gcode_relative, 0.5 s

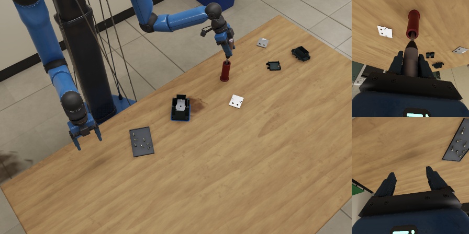R 444 -290 157, 20 -4 -98, 17 98 0, 80. L 460 495 201, 40 23 -89, -50 87 0, 39. Base. Camera 1246 -477 1359, -45 37 -81, 63 77 -1

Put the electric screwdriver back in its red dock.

T2 G91 G1 X-0.3 Y-0.9 Z-31.3 A0.0 B0.0 C0.0 S1.3
